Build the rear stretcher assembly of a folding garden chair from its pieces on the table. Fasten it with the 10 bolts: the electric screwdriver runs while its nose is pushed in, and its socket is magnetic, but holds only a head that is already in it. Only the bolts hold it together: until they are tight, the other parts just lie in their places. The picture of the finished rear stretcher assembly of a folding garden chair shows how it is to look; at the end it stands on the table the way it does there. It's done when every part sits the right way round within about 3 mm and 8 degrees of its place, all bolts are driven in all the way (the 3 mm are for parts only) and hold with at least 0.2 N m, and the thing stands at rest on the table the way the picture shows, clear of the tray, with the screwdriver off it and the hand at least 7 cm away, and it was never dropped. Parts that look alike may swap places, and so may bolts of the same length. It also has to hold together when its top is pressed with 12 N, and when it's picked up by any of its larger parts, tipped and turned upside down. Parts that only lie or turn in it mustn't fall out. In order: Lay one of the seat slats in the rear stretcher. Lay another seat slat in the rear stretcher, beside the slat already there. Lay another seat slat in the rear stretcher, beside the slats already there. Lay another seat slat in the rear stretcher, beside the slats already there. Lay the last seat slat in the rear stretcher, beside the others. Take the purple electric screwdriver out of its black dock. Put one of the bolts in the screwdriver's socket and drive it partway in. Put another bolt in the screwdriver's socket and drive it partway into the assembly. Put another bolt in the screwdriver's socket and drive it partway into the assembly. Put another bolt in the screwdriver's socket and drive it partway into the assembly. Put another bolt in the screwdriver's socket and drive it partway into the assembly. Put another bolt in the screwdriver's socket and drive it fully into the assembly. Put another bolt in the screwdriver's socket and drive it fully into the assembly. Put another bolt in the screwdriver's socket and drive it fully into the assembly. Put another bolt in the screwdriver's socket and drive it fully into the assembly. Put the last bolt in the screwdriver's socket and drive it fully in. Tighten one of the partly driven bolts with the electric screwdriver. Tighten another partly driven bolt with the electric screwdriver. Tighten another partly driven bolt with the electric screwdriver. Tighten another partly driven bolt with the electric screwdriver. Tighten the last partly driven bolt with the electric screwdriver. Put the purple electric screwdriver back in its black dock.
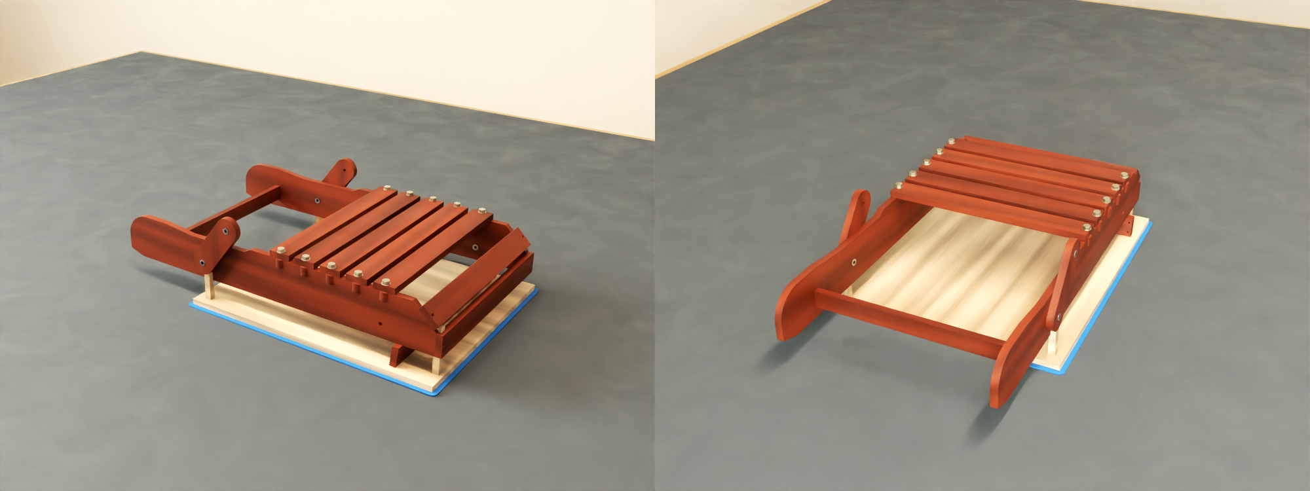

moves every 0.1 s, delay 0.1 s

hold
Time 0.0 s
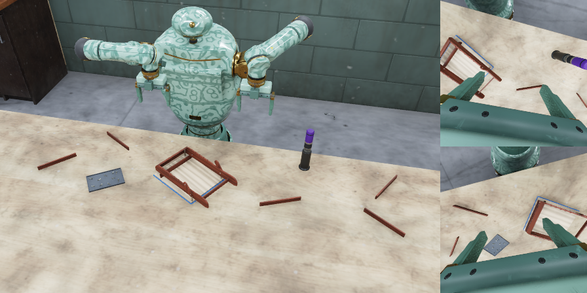C540 R432735602500600500597499477110e365686628 L532725571500600500597500477110e579665626

L500499501
R500499501
R500499501
hold
L500500500
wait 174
R500496501 L500496501
R500489502e501489504 L500489502e500490503
R501482502499500500500e503480507 L500481503499500500500e499480505
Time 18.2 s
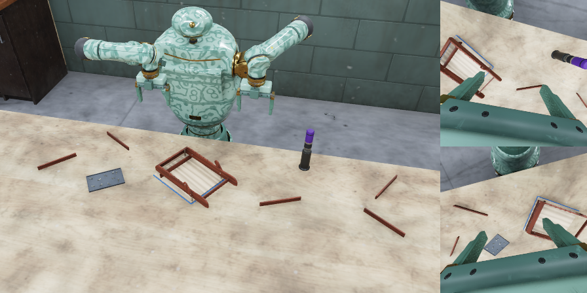C540 R431734602500600500597499477110e365686628 L532725571500600500597500477110e579664626

R501476502e503474509 L501475503e498473505
R500472502e504471510 L501472502e497470504
R500469500e504468510 L500470500e497467503
R500468500e504466510 L500469500e498465501
R500470500e504466509 L500469500e498463500
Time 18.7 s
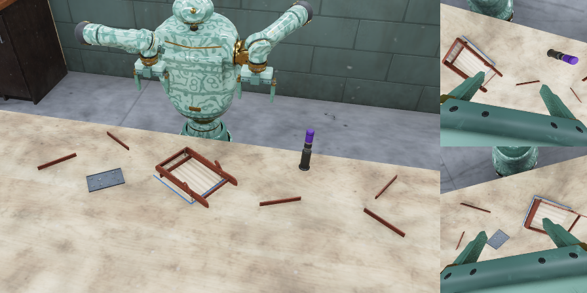C540 R432721603500600499597499477110e367672634 L533711572500600499597499477110e577651629

R500472500e503469506 L500471500e498462498
R500477500e502474504 L500476500e498464497
R499484499e501480501 L500482499e498469496
R499491499 L500490499503500501500e499477494
R500497499501500500500
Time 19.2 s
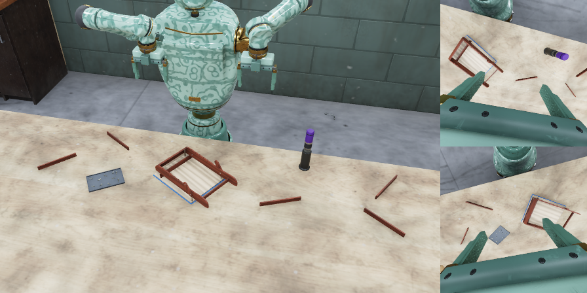C540 R432707602500600499597499477110e369657638 L532698572501600498597499477110e576638630

R500500500 L500500500
R500500500500500500500
hold
hold
hold
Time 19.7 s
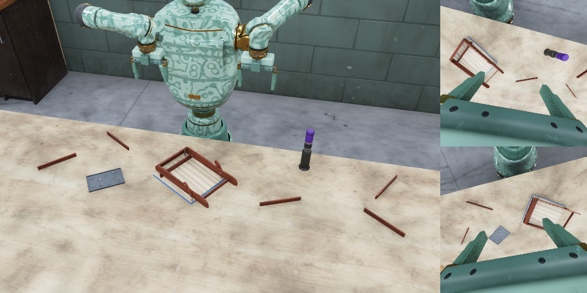C540 R431707602500600500597500477110e369656638 L532697571500600500597500477110e575636629

hold
Le508509495
R502500501500500499500
R506501502501501497500
R509502503501501494500e498504499
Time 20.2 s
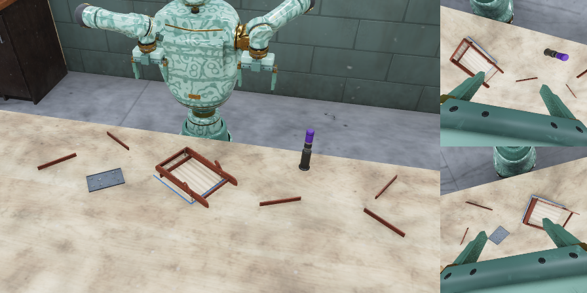C540 R432707602502600500597498477110e369656638 L533697571500600500597500477110e577638628

R513502504502501491500
R518502505503502488500e496508499
R523501505504503486500
R526499506505505483500e494511499
R529496508506506480500e492512500
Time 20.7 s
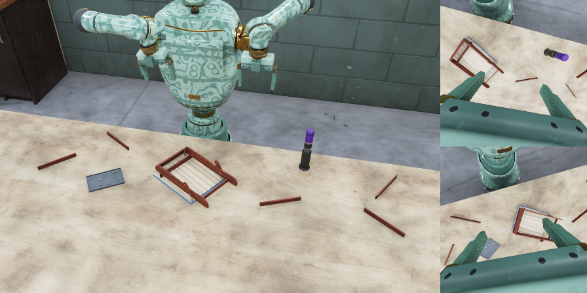C540 R440708604519598504595483473110e367660637 L532697571500600500597500477110e577638628

R532492509508508477500e491515499
R535487509510510475500e491518499
R536481507512512473500e491520500
R536474505515514471500e490522500 Le500502500
R533465501518517469500e490522501
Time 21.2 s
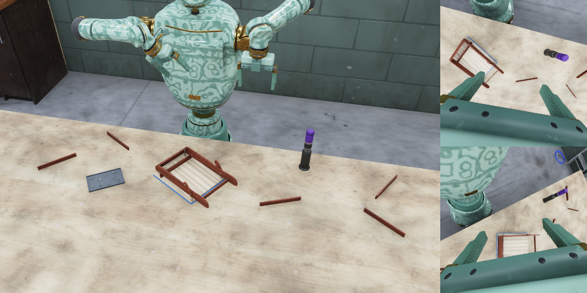C540 R460701608564576513570450450110e364668636 L532698571500600500597500477110e577639628

R528459498522519467500e489523503
R521456492526520466500
R513452481529522466500e489528504
R502451472532523466500
R491453466535524465500e489527507
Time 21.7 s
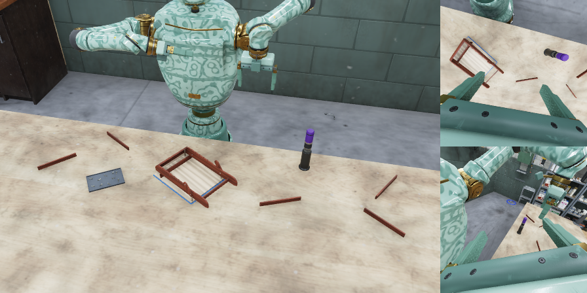C540 R472678602598521503512458410110e358680637 L532697571500600500597500477110e577638628

R479459458539524465500
R467470450542525465500
R457483445543525466500
R449499444544524467500
R443515446545525467500e492526514
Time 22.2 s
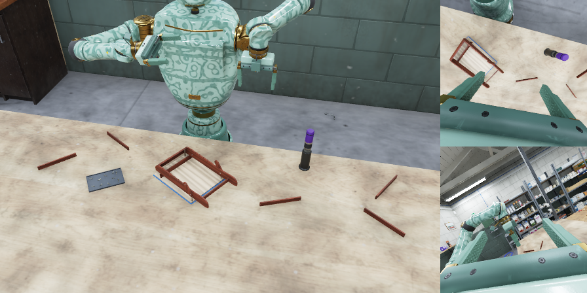C540 R456662576585476454466540415110e353694642 L532697571500600500597500477110e577638628

R439533452546525468500
R438549461546525470500e493525516
R439561472546525473500e494524516
R442570484545525475500
R447576499543524478500e494517518
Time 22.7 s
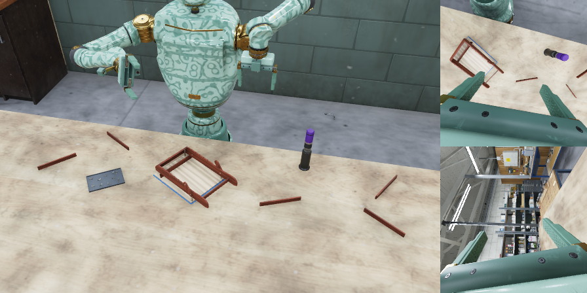C540 R423686555543501410486599494110e349706650 L532697571500600500597500477110e577638628

R452578512542524481500e495517518
R457577523540523484500e496515517
R461573533539522487500e496513517
R466568541537521489500e497512516
R470561546535520491500e497510516
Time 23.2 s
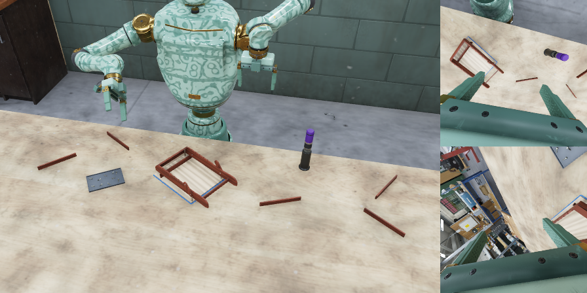C540 R399727566514559420529575560110e346715661 L532697571500600500597500477110e577638628

R473553550533518493500e498510515
R476545551531516494500e498509515
R480537550529515496500e499508513
R483530548526513498500e500506512
R485523545523510499500e499505512
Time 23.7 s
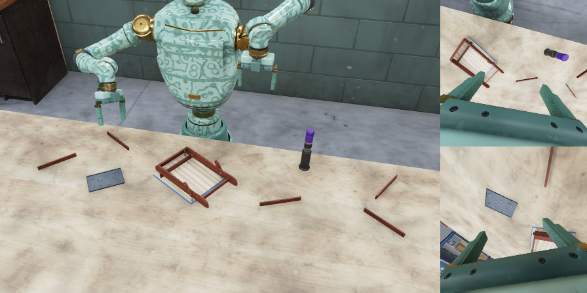C540 R386752592504592461557529576110e344720670 L532697571500600500597500477110e577638628

R487518540520508500500e499504511
R488514535517506501500e499504509
R490510530514505501500e499503508
R492507524511504501500e499502506
R493504519509503501500e500501505
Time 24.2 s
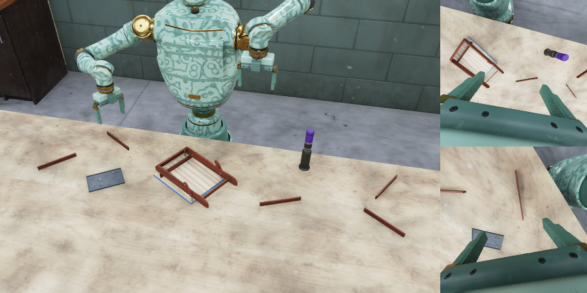C540 R380760612501600491567506574110e344722676 L532697571500600500597500477110e577638628

R495503515507502501500
R497502510505501501500e500500502
hold
hold
R500500501
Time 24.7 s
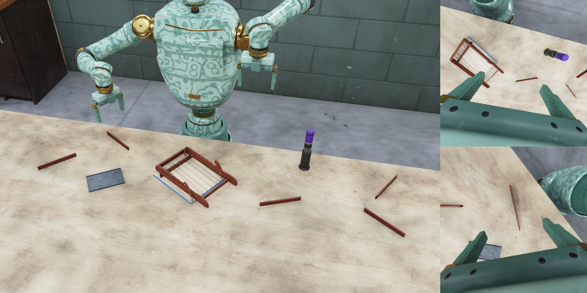C540 R378762617500600500569500572110e344722678 L532697571500600500597500477110e577638628

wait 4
L501500500
L504501501500501501500
L509504502500502502500e508505505
L515507504500503503500
L520510505500504504500e519511510
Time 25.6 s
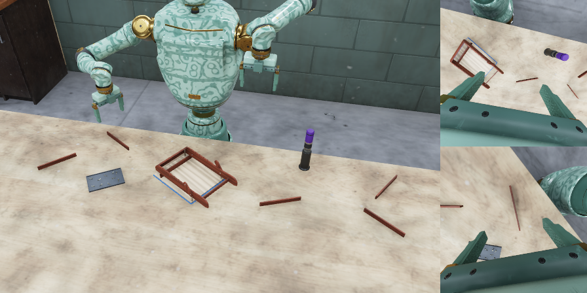C540 R378762617500600500569500572110e344722678 L535698572498600500597502475110e579639629

R500499500 L523514507501506506500e523515513
L524520510501509508500e527521514
L522527513501512509500e530528515
L517532515500514511500e530534515
L510537517500516513500e529541514
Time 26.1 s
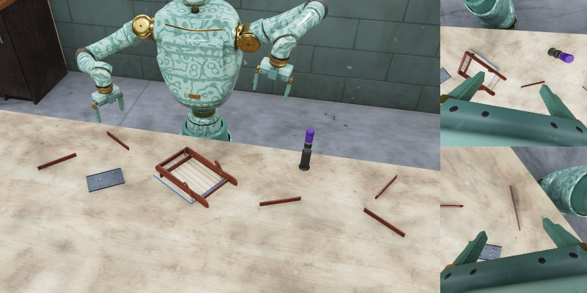C540 R378762617500600500569500572110e344722678 L547710577484599502590516459110e593650636

L500539518499517515500e526548511
L491539515498514516500
L484537506499505516500
L479533496502493516500e509559495
L473530487506485515500
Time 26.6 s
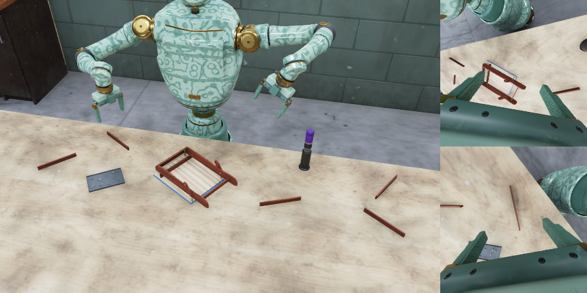C540 R378762617500600500569500572110e343722678 L544729583459591506572537441110e606677641

L463527482508482514500e493564481
L453524482510483513500e485557475
L441518483510487512500e476552468
L432513486511490510500
L426505490510492508500
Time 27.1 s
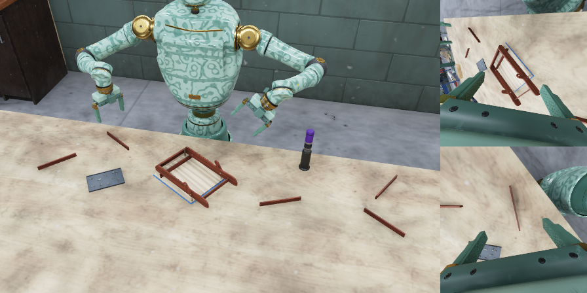C540 R378762617500600500569500572110e343723678 L518744574434575505571564472110e601711629

L422500495509495507500e457529460
L421494500507497505500
L423490505506499503500
L427487511505500501500e451504466
L433486515503500500500
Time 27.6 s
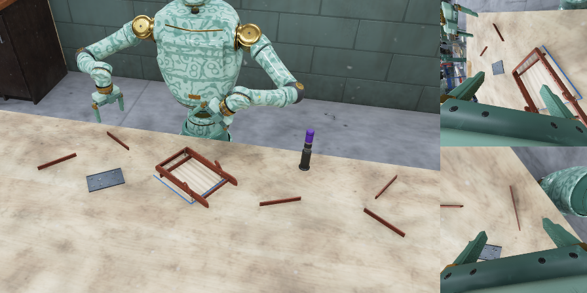C540 R378762617500600500569500572110e343722678 L475742574428568513566574486110e575726607

L440486518501501499500
L448486520500501499500e459491479
L456488519500501499500
L464490517500501499500
L472492515499500499500
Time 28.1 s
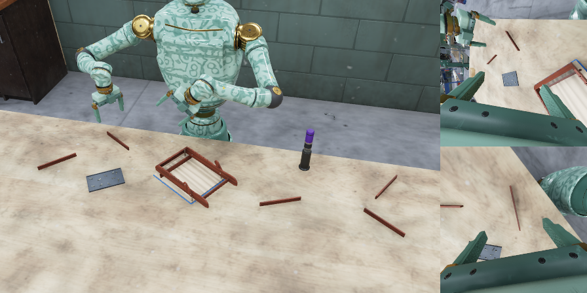C540 R378762617500600500569500572110e344722678 L445735584430569516568572485110e551723594

L480494511499500499500e483490493
L488496508499500499500
L495497504
hold
hold
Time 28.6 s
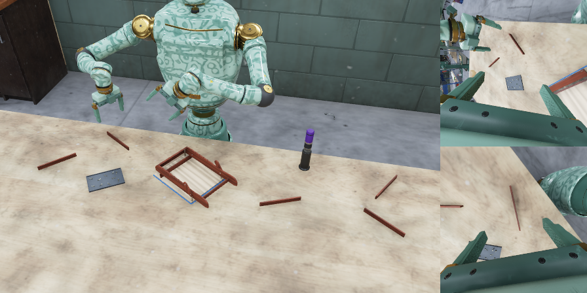C540 R378762617500600500569500572110e344722678 L437733588431571515569570484110e542719590

L500500500
hold
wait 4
R500500501500500500485 L500500501500500500486
R501507501 L500508501
R501516500500500500467 L500518501500500500476
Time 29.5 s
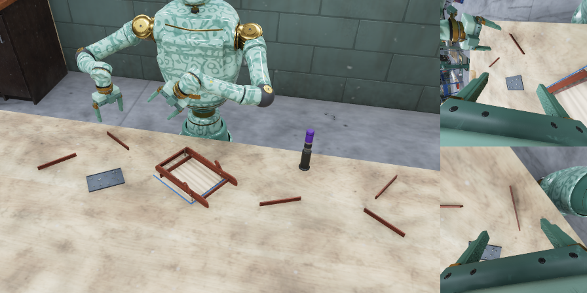C540 R378762617500600500569500572095e344722678 L437734588431571515569571484096e542719590

R501525500 L500528500
R500532501500500499477 L500536501500500500478
R500535501e512525510 L501538501
R501534501499500500491 L501536501500500500491
R501527500 L501529501
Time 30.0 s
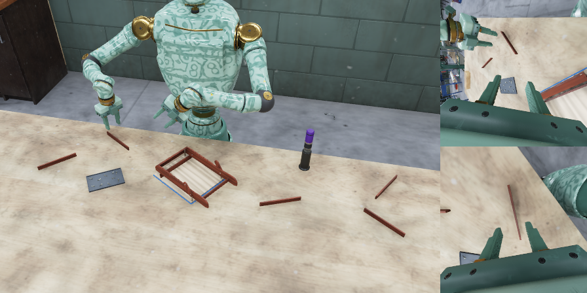C540 R378778617501600501569499572036e348732682 L437751589431571516569571484040e543728595

R500519500 L500520501
R500510500 L500511501
hold
hold
hold
L500500500
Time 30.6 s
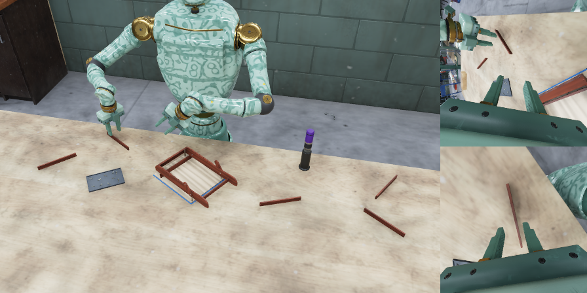C540 R378785617501600500569500572037e351737684 L437759589431571515569571484040e544734598

hold
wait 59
R503503499
R507510496
R510515493500501500500
R511517493
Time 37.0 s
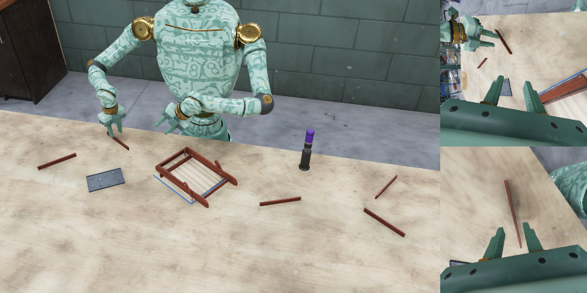C540 R380788616501600500569499572037e352739683 L437759589431571515569571484040e544734598

R509518495
R505517497
R502514499
R500511501e507508503
R501508501
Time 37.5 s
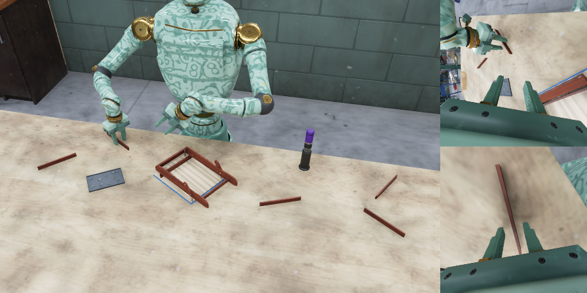C540 R383797614501600500570499572037e358745681 L437759589431571515569571484040e544734598

hold
R500500500
hold
R500500500500500500464
hold
hold
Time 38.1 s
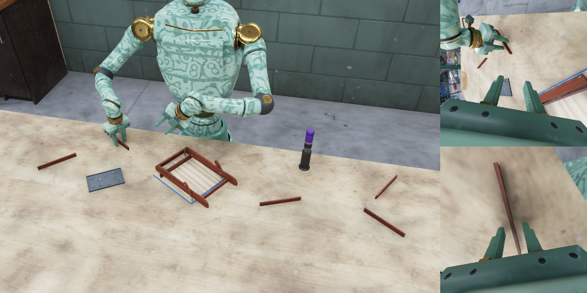C540 R383799614501600500570499572019e359746682 L437759589431571515569571484040e544734598

hold
hold
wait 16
R500492501
R500480501
R504470497500503498500
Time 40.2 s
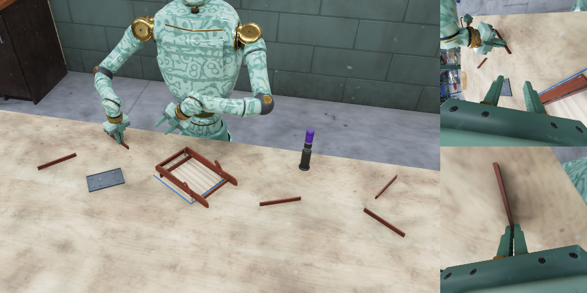C540 R383797614501600500570499572005e359746682 L437759589431571516569571484040e544734598

R513466491500509494500
R524468483499516488500
R536475476499522482500
R543480472500526479500e513509479
R545481470502527477500
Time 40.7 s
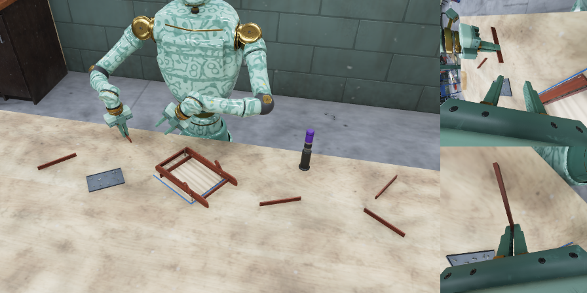C540 R395781606520598496585484550005e356741674 L437759589431571515569571484040e544734598

R545481469504526477500
R545481469506525477500e521511479
R544480470507524476500
R541479470509523476500
R535482473509519479500
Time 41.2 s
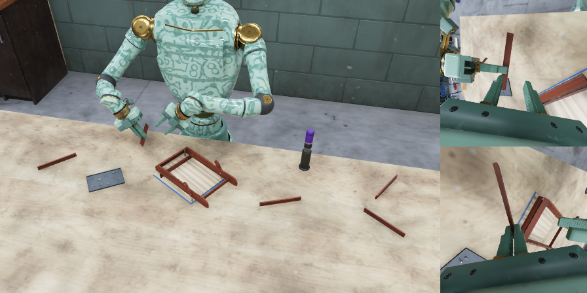C540 R420771589556582488583444504005e366747662 L437759589431571515569571484040e544734597

R526486480507514484500e518508488
R516491488504509490500
R507497495
hold
R500500501500500500500
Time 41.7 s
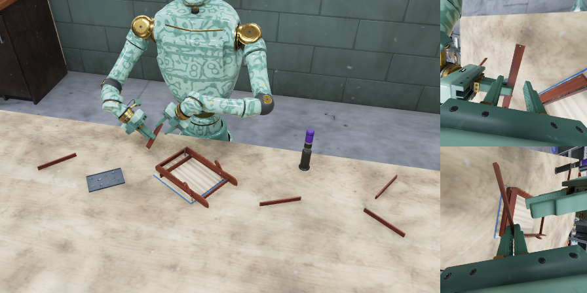C540 R430766581569570484569429484005e373749656 L437759589431571515569571484040e544734597

hold
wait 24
L497502502500500500495
L492508504
L488512504500500500490
L488512503
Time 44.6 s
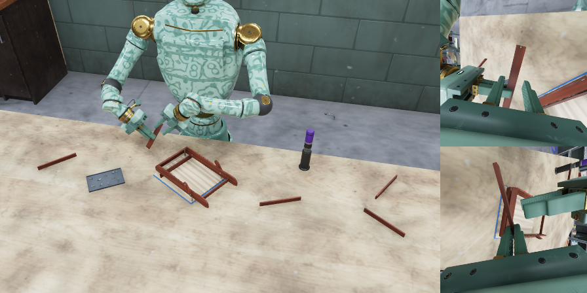C540 R430766581569570484569429484005e373749656 L435761589431571516569571484035e542735598

L491508502
L496504501
L498502501
L498502501
hold
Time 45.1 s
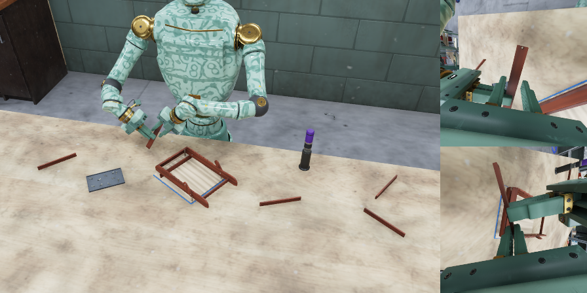C540 R430766581569570484569429484005e373749656 L431765590431571516569571484030e538737599

hold
L500500500500500500483
hold
hold
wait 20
R500499500500500500531
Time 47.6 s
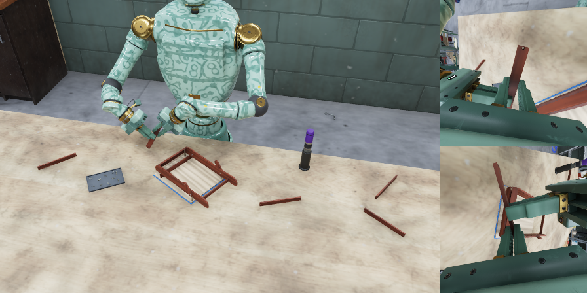C540 R430766581569570484569429484005e373749656 L430765590431571516569571484018e538737599

hold
hold
R500500501
hold
R496495502
R489488503
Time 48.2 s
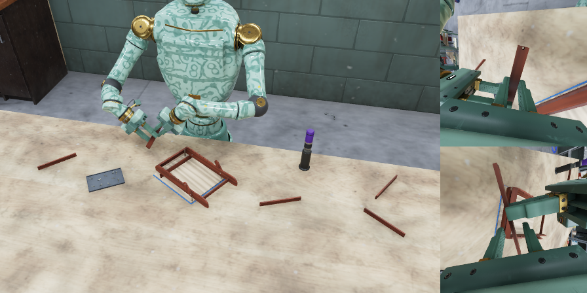C540 R430766581569570484569429484036e373749656 L430765590431571516569571484018e538737599

R483483504500500501500 L506500499
R478481506500500502505 L515500497499500499500
R474481510501500505500 L521502494496503495500
R469482515503500510500 L523505489491507488500
R466483517503500512500e475474505 L523508484487512481500
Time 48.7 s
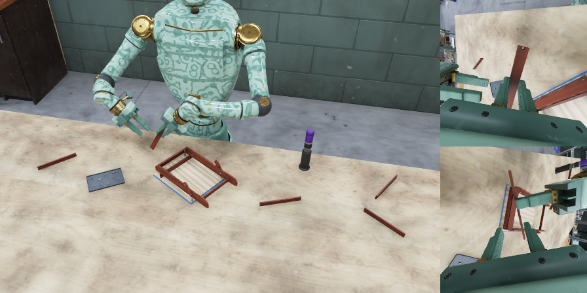C540 R420758584566573484571432483041e364743658 L436766589434573515571568481018e542736599

R465484517503499512500 L524510479484516475500
R471487514503499510500 L526509478484519472500
R478491510503500508500 L527508477486520471500
R487494506502500505500 L525508479489519473500
R495497503 L522510483492516476500
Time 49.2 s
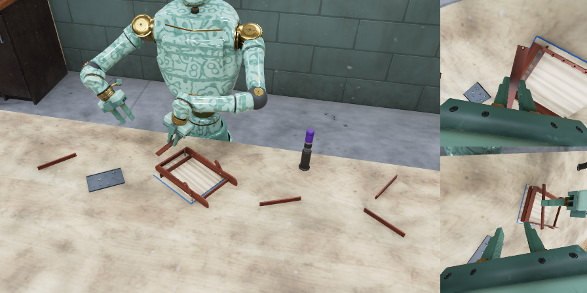C540 R403750592550586488583448480041e353730661 L450771578475597506580524444018e534721590

L514513489495511484500
L506515495497505493500e491507503
L502512499
hold
hold
